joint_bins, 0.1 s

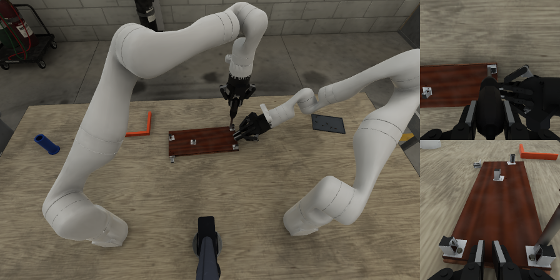R joints -41 71 -42 107 -22 40 134, 434 -162 40, -15 86 -50, 99 17 1, 12. L joints 43 50 -15 48 12 83 -54, 481 -136 209, 0 1 -100, 0 -100 -1, 28. Camera -90 -4 813, 55 -3 -84, -5 -100 0

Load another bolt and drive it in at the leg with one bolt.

128 128 128 128 128 128 128 35 128 128 128 128 128 127 128 0
